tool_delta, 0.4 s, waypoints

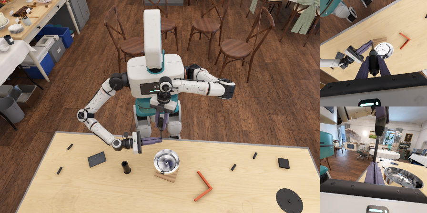R -32 1061 607, 99 1 13, 13 0 -99, 3. L -24 905 602, -11 95 -28, 93 0 -37, 30. Base. Camera 2026, -2 77 63, 100 3 0

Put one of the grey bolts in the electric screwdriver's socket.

R502499501500503500502 L499502495500500501470 B500500500
